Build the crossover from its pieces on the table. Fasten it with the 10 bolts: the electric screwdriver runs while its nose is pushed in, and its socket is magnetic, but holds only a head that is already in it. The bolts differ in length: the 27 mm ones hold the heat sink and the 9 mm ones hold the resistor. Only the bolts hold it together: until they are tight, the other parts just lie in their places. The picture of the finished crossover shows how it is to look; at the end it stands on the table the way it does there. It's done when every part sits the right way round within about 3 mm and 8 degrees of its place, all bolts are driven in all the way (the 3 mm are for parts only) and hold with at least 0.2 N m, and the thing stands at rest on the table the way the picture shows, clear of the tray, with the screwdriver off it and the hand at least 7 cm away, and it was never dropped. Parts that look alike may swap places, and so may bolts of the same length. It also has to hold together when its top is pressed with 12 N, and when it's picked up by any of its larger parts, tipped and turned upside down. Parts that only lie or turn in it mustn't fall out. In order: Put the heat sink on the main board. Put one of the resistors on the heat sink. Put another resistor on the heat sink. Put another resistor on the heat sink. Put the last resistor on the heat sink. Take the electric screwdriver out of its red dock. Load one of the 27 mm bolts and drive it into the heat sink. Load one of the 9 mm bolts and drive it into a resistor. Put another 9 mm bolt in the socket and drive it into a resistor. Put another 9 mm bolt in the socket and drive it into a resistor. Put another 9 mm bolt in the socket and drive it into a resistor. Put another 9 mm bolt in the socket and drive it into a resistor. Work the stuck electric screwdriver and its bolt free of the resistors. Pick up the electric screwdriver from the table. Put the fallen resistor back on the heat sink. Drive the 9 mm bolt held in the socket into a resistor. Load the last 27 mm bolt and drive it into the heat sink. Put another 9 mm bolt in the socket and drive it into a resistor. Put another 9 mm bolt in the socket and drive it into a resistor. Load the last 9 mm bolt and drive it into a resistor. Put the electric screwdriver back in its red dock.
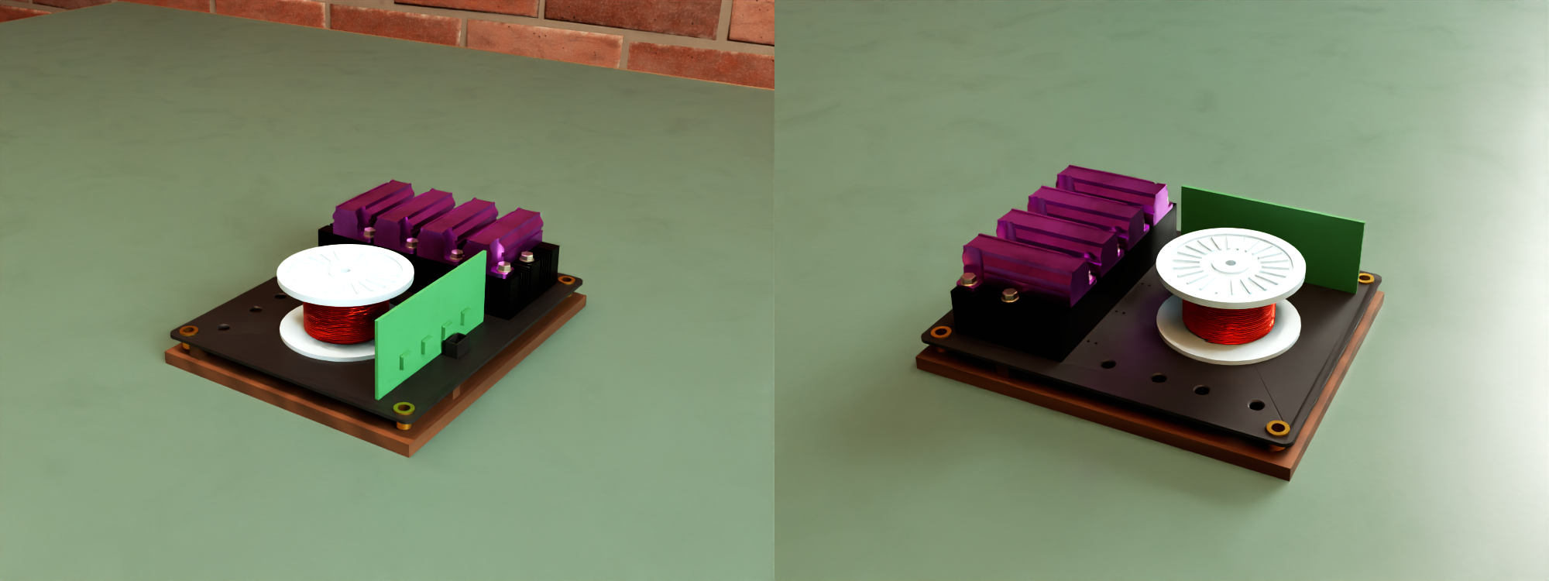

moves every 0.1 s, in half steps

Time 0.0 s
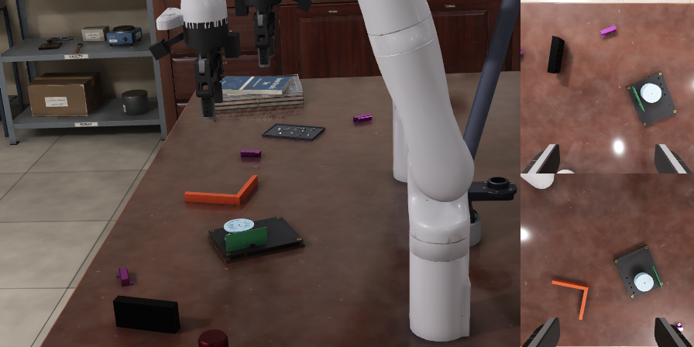C522 R496605671500600500490500401085e559516717 L472609605500600500510500600085e532518555

hold
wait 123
L500500500500500500460
L498504498500494500460
L497510494500486500460
L494518487500476500477
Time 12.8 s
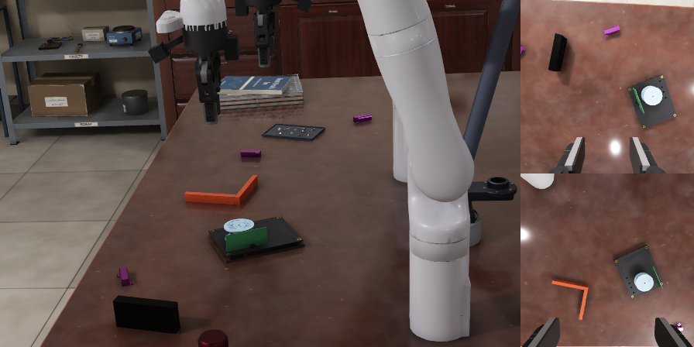C522 R496605671500600500490500401085e559516717 L472610604500600500505500600044e532518555

L489526479500464500500
L484532474500452500500
L484538474500444500500
L482540472500438500500
L484542472500438500500
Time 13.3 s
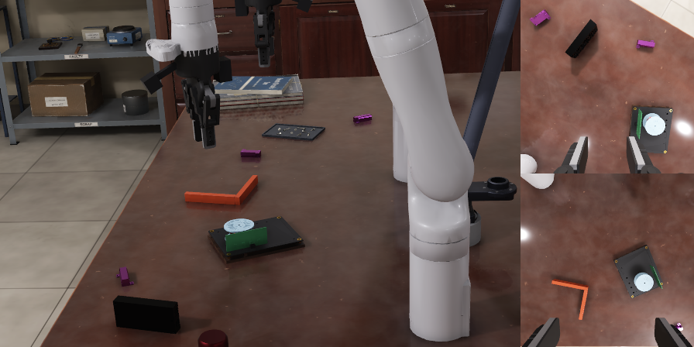C522 R496605671500600500490500401085e559516717 L468620597501600500457500590038e530519555

L483542470500438502500
L483540470500440502500
L481540468500440500500
L479542471500438500500
L481544468500438500500
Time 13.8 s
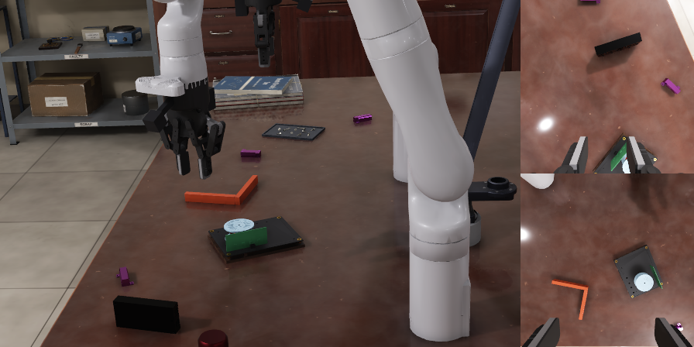C522 R496605671500600500490500401085e559516717 L463631590501600500415501553038e526520556

L483542468500438502500
L483542468500440502500
L482540472500440502500
L483540470500440500500
L483540470500438500500
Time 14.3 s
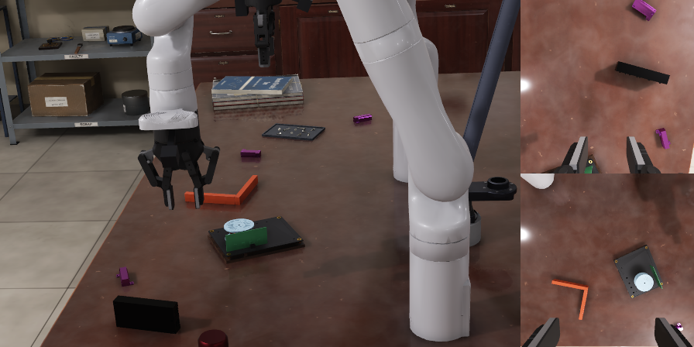C522 R496605671500600500490500401085e559516717 L458642582501600500400501500038e521522557

L483540470500438500500
L484540474500440502500
L483542470498440502500
L481540470498438502500
L481540470500438500500
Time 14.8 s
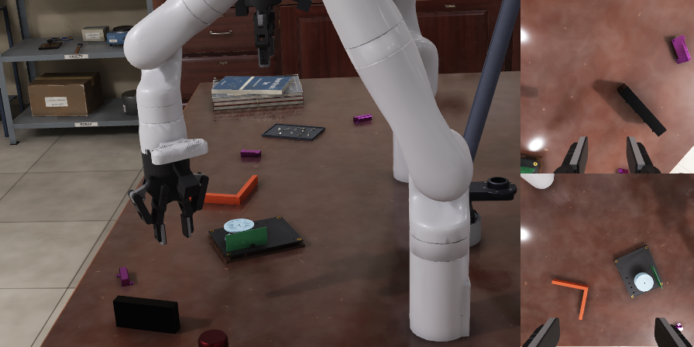C522 R496605671500600500490500401085e559516717 L454652575500600500413500451038e515525559

L483542470500440500500
L481542468500440502500
L481542470500440502500
L484536472500444500500
L486530476500452500500
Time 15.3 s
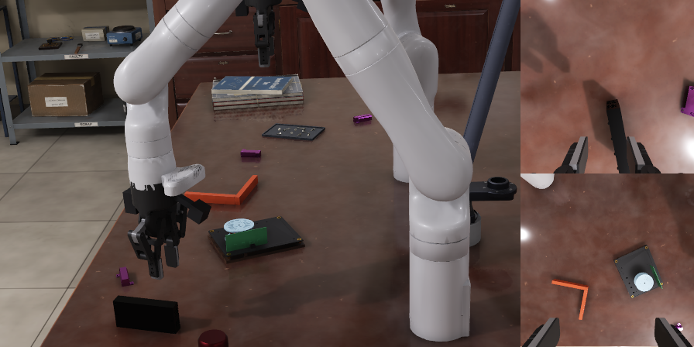C522 R496605671500600500490500401085e559516717 L449663567501600500451501413038e506529561

L487522484500464502500
L492516487498476500500
L497508494500488500500
hold
hold
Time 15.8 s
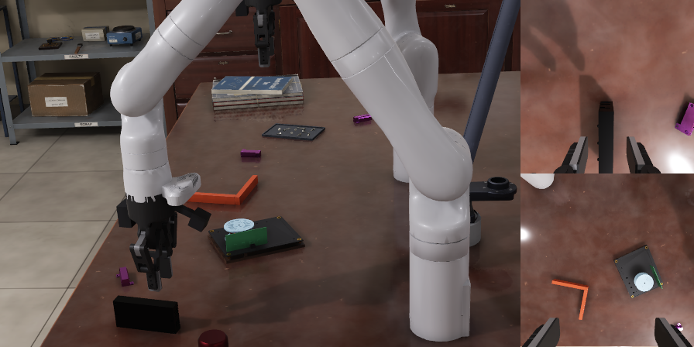C522 R496605671500600500490500401085e559516717 L447666564501600501470501405038e503531562

hold
L500500500
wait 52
L500502500
L500510500
L502522500
L504532499
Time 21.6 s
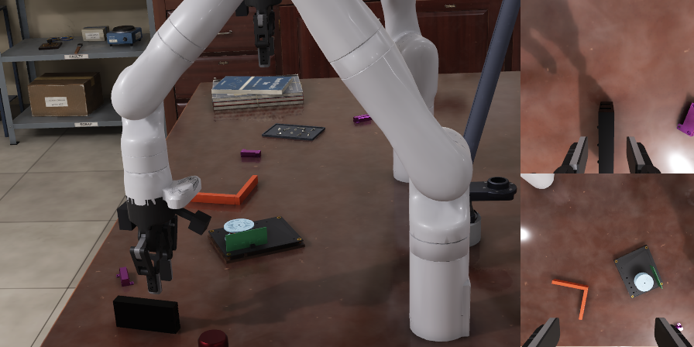C522 R496605671500600500490500401085e559516717 L447667564500600500469501405038e502532562

L504540501
L504546501
L502544502
L500536502
L502526502
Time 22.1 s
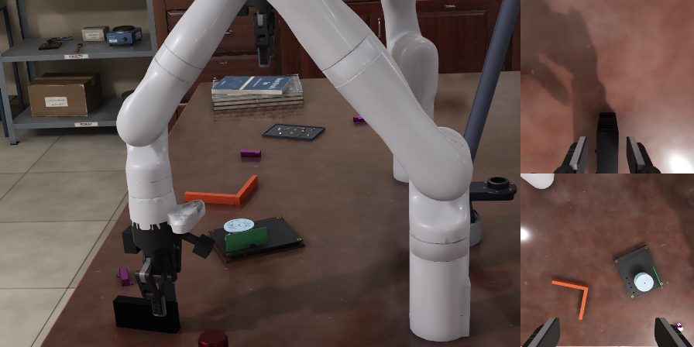C522 R496605671500600500490500401085e559516717 L448678565501600500469501405038e496536563

L502516500
L500508498
L498504498
L500502500
hold
L500500500500500500462
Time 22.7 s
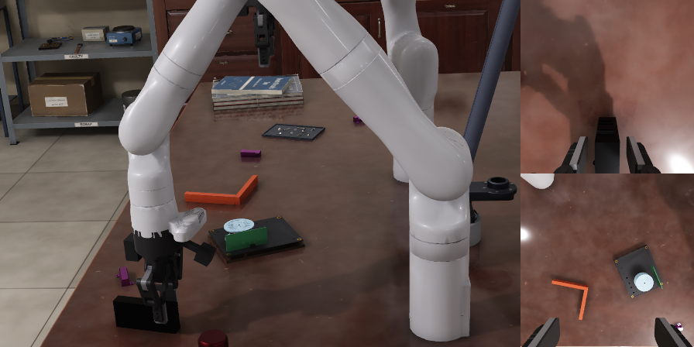C522 R496605671500600500490500401085e559516717 L448681564500600500469501405038e494538563

hold
hold
hold
hold
hold
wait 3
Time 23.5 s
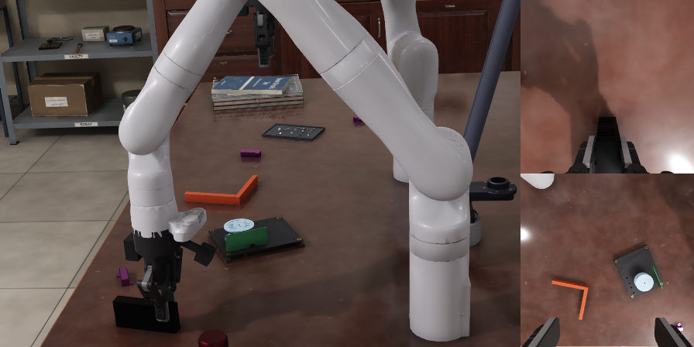C522 R496605671500600500490500401085e559516717 L448681564500600500469500405021e494538563

hold
hold
hold
hold
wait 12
R497502494498500500481 L500496502
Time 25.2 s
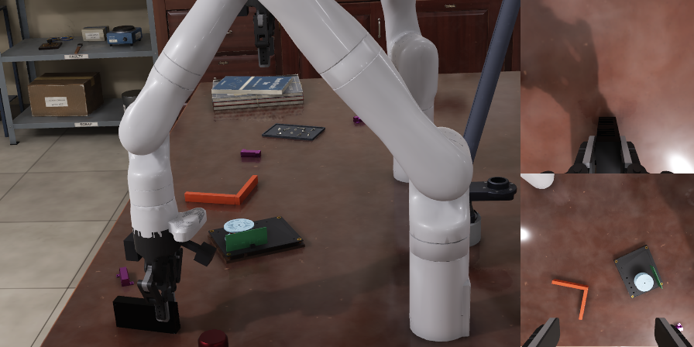C522 R496605671500600500490500401085e559516717 L448681564500600500469500405021e494538563

R494506485496502501500 L500488502
R487514468494504501500 L500474502
R478520447490506502500 L500458502
R471526428486506504500 L508446511506500499500
R465534416484508504500 L516440524516500496500
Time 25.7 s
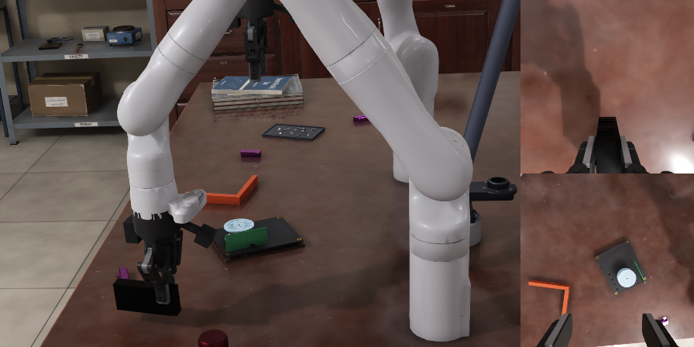C522 R491610658498600492486492401066e553517714 L450672566501600503469503405021e499534562

R464538408483510505500 L528438538529498492500
R462538407481510505500 L543442554543498487500e527482437
R459536405481508505500 L553446569554498484500
R458540407480508503500 L558450578560498483500
R460540413480508503500 L561450580564498480500
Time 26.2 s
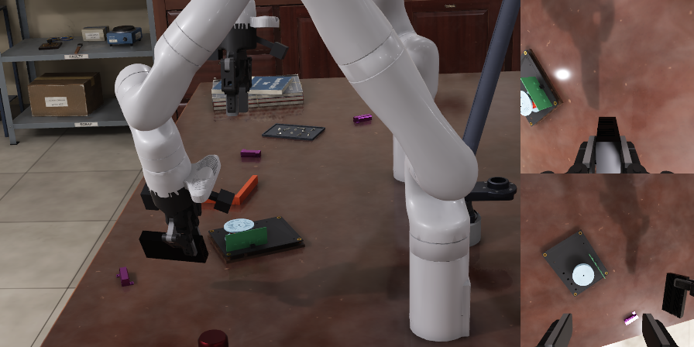C522 R480621635494597477478476405066e539522708 L462658583512590543473545415021e506529547

R468534422482508503500 L563450583564498480500
R474524437486506504500 L562446586564496480500
R483518456488504504500 L564444585566498480500
R490510475 L558446578562498480500
R497506490496502501500 L551454571556498481500
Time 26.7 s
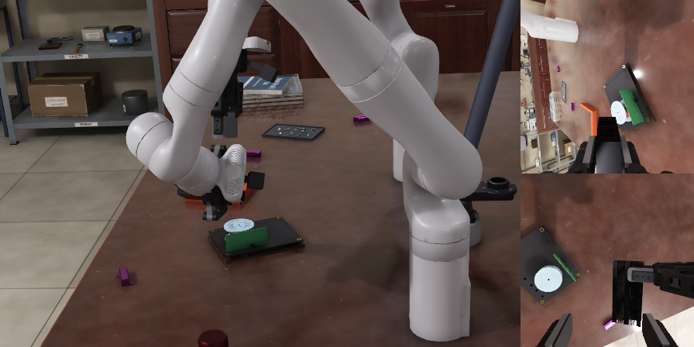C522 R475626622492595469475468409066e532526703 L476646602523556579484583446021e501536530

L541464556544498485500
L530474538531498489500
L517484520519498493500
L509492509
L502498502504500499500
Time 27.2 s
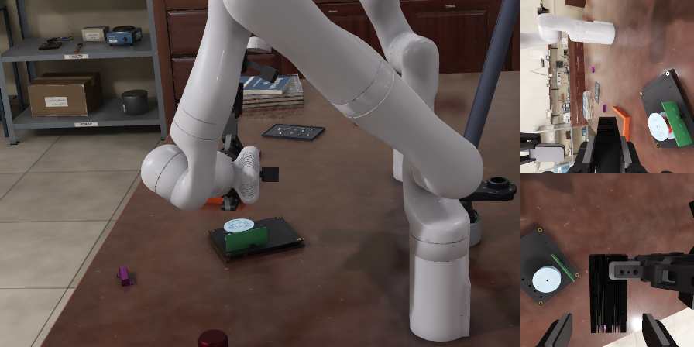C522 R475626622491594468474467409066e532526703 L482640611525534591492594467021e495543522

hold
L500500500
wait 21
R500502498
R497508496
R495518495
R493530491502500500500
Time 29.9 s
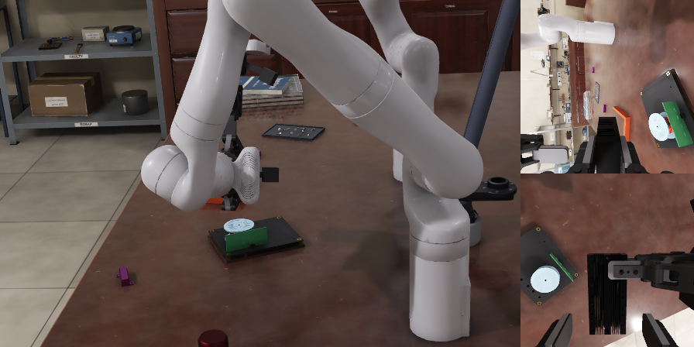C522 R475628621491594468474467409066e531526703 L482640611526533591492594467021e495544522

R492540487502498498500
R493544483
R494540485500500500500
R498534488
R497526494
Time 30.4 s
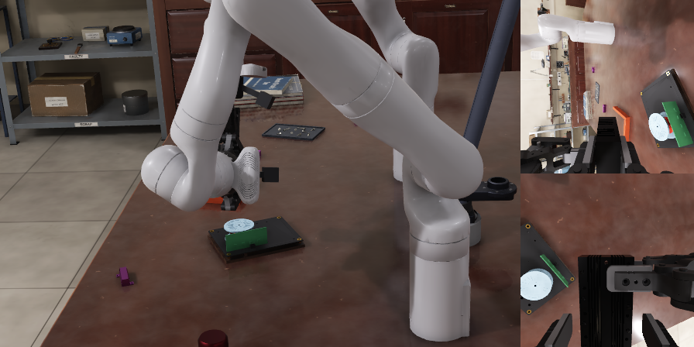C522 R473637618492595469475468409066e525530698 L482640611526533591492594467021e495544522

R497518496
R499510494
R500506498
hold
hold
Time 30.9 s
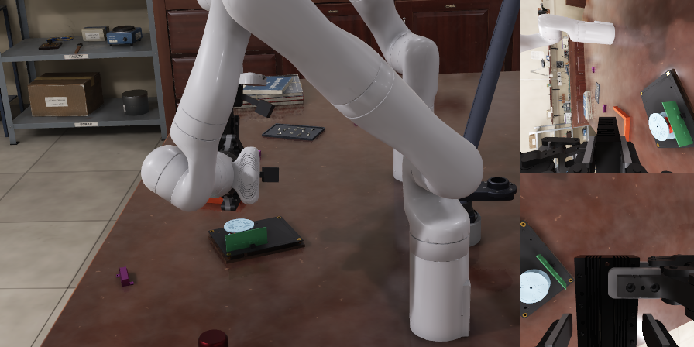C522 R473641617492595469475468409066e524531697 L482640611526533591492594467021e495544522

R500500500500500500460
R500498500500500500460
R500498500500500500460
R500500500500500500460
R500500500500500500490
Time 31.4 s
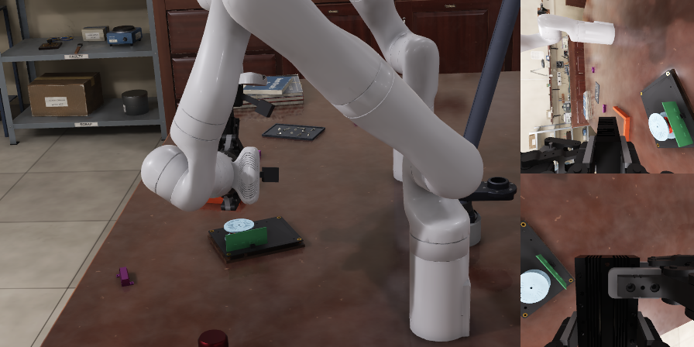C522 R473641617492595469475468409049e524531697 L482640611526534591492594467021e495543522

R500500500500500500490
R500500500500500500490
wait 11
L500500500500500500515
L500500500500500500508
hold
hold
hold
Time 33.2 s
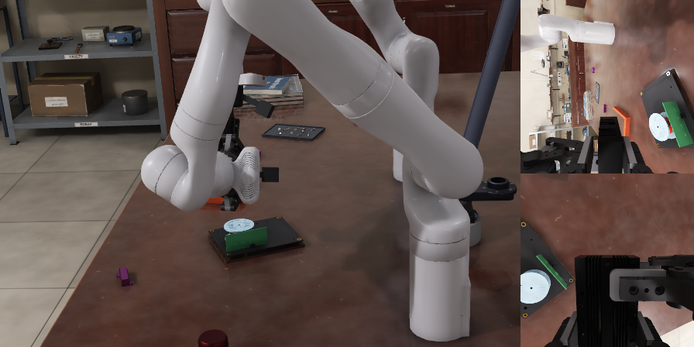C522 R473641617492595469475468409049e524531697 L482640611526533591492594468029e495544522

hold
L500498498
L498494484
L493490467500500500512
L486482448
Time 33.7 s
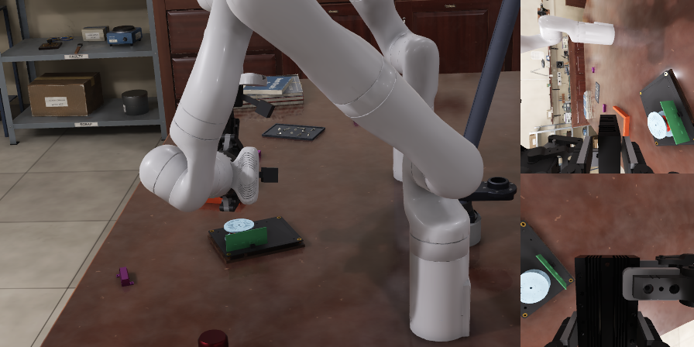C522 R473641617492595469475468409049e524531697 L482639607525534591492594467029e496543521

L484474436
L481472430
L485478440
L490486463
hold
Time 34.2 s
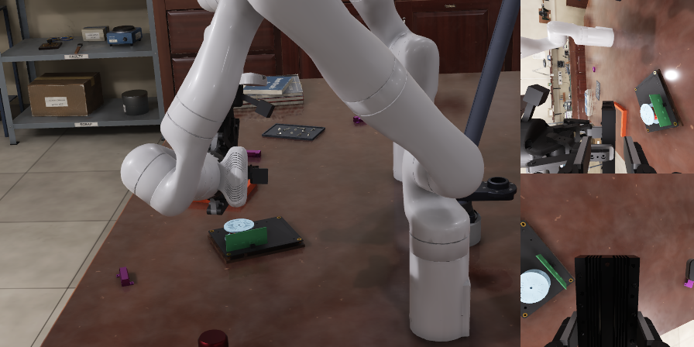C522 R473641617492595469475468409049e524531697 L478633593525534591492594467033e502541516

L500500500
hold
hold
hold
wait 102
L500500500498500500527
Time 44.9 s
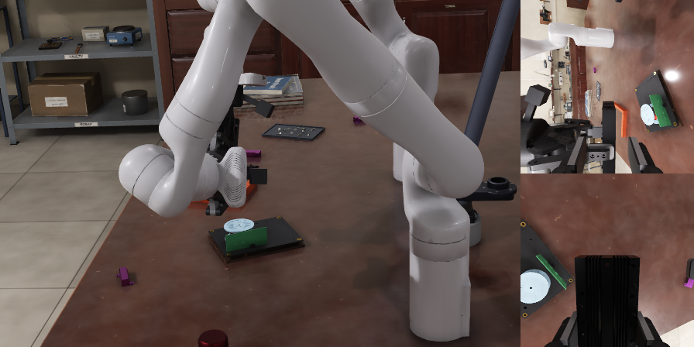C522 R473641617492595469475468409049e524531697 L478633592526533591492594468041e502541516

L497500496494500503500
R500500502 L495500491489502506500
R505504507502506498500 L491502483477502512500
R511512517505514495500 L489504479466504517500
R520522527507524491500e520492485 L486504472457506521500
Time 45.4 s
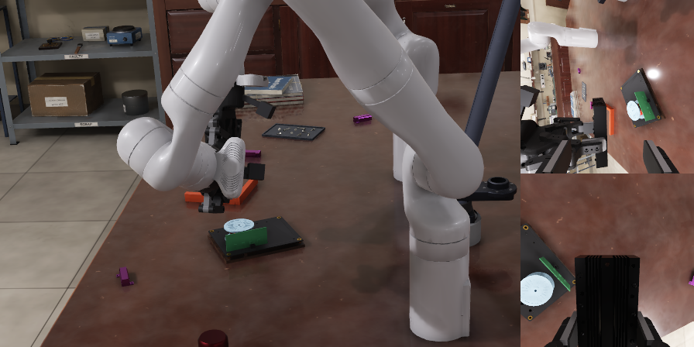C522 R474642619492595471470470410049e524531697 L477633589524549584485587454068e508534522

R530534538508534489500 L485506466451508524500
R538544553512544486500 L486504464447508524500
R544548560514550486500 L486502464447508522500
R544548564516552485500 L484502464445508523500
R544546562516552487500 L484504464445510523500
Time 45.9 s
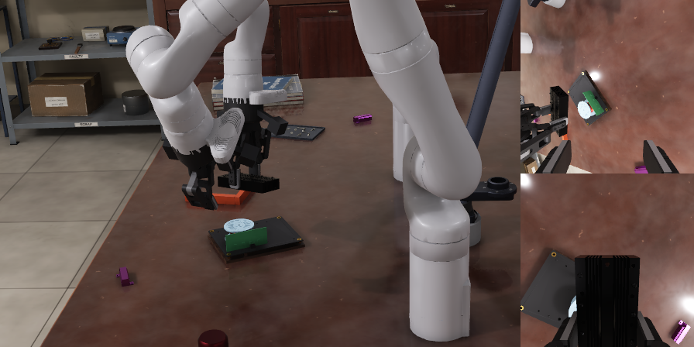C522 R482652630495598482438483424049e531529692 L473634581517581556468558426068e525522540

R540546561517554489500 L484504464444512521500
R540548561517552491500 L484504462446512518500
R534552553515546492500 L485500466450510518500
R531554544513536494500 L486500472456508515500
R521554529510524497500 L491500481467506511500
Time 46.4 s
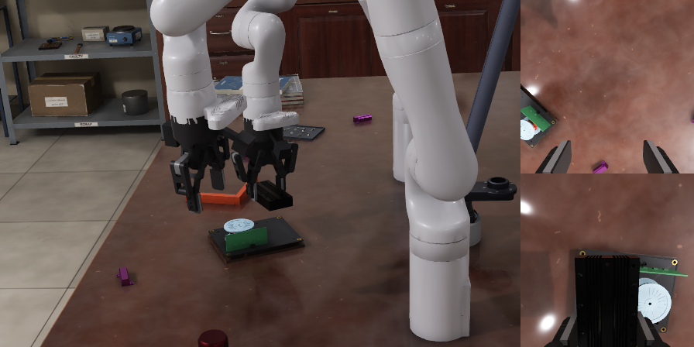C522 R492665645499600497409498458049e533530685 L469635572504599514454514413068e534518551

R513548518506514499500 L494500487479504507500
R503536508 L499500492488502504500
R500522502500502500500
R500510500
hold
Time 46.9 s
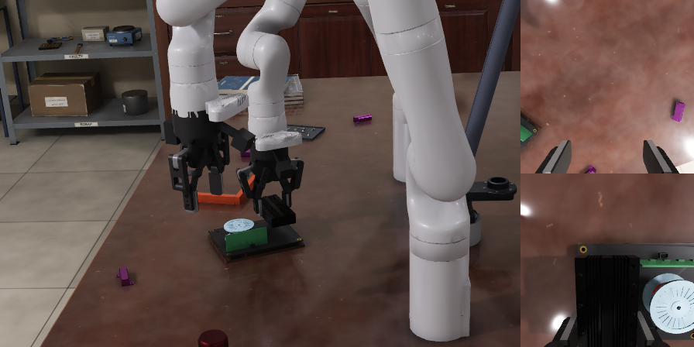C522 R494676649500600501406500467049e530533681 L468635570500600500451500413068e535517553

hold
hold
hold
R500498498
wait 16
R500502500
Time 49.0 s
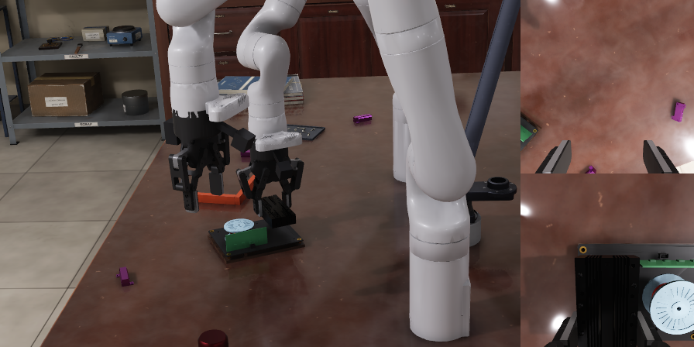C522 R494676649500600501406500467049e530533681 L468635570500600500451500413068e535517553

R498508500
R498516500
R498522500
R500524500
R500524502
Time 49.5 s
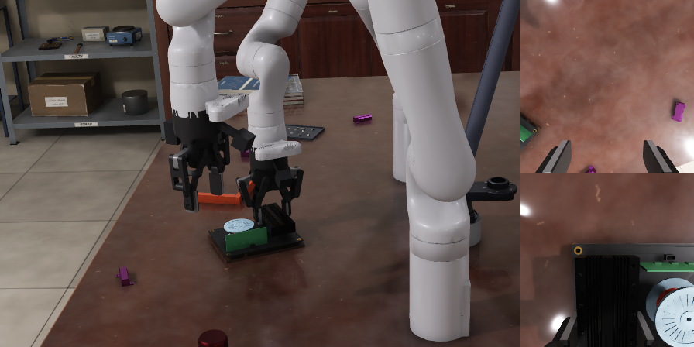C522 R494680649500600501406500467049e527536679 L468635570500600500451500413068e535517553

R502522502
R502518500
R500512500
R500508500
R502506500
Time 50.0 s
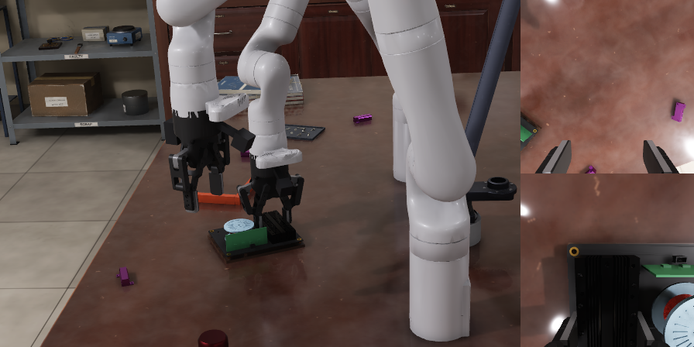C522 R494684649499600501406500467049e525538678 L468635570500600500451500413068e535517553

R502504498500500500500
hold
hold
hold
hold
hold
hold
hold
hold
hold
hold
hold
hold
hold
hold
hold
hold
hold
hold
hold
hold
hold
hold
hold
hold
R502504500
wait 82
R502504500500500500515 L498502502
R502504500500500500508 L495506507500498502500
R502502500 L492514513499494504500
R498492498 L489522522499490506500
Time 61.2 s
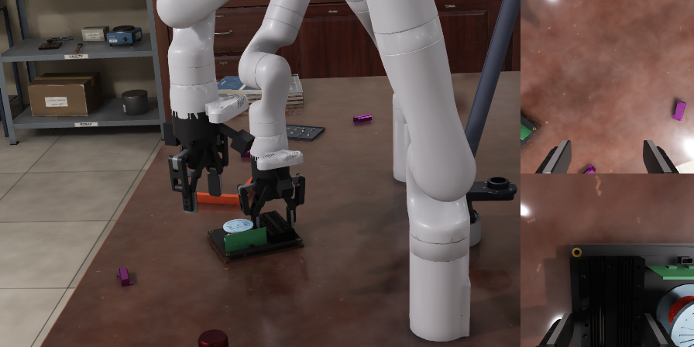C522 R494685649499600501406500467061e525538677 L467637571499600500453499412068e535518553

R498482500 L484530529499488508500
R498466502 L479536536498484510500
R499454508500504500500e527474520 L477538538498482512500
R497446519500510500500 L475538538498482514500
R498452537500520498476 L475538538498482514500
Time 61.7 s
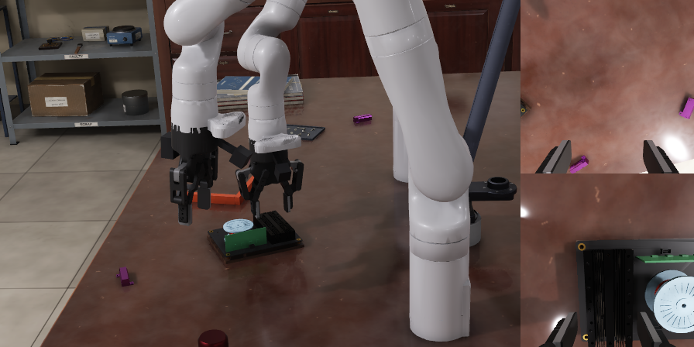C522 R494676650499600500405499470058e530533682 L462646580490599498466494406068e529519558

R493462558500530500500 L476540542500482514500
R491478576500540500500 L478542542500482514500
R491492588500548500500 L475542538500482514500
R491500600500552498500 L475540538500482514500
R491504602500552498500 L477540538502482516500
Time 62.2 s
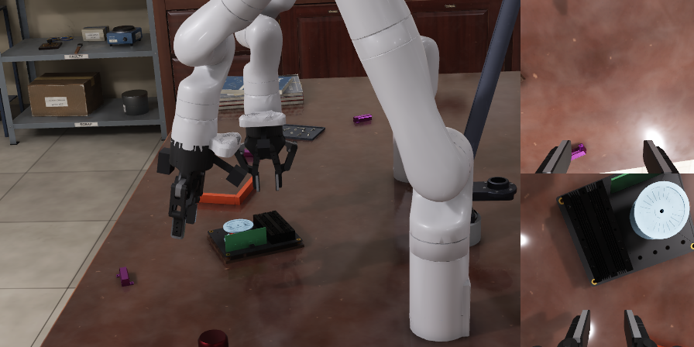C522 R492670670500600500400500506033e534527692 L456657590479598495483491402068e521523567

R487504601500552500500e501492530 L478540540502482516500
R489504601500552500500 L478538540502482516500
R489502603500552500500 L476538540502482514500
R489502603500552500500 L475538538502482514500
R489502603502552500500 L475540538502482516500
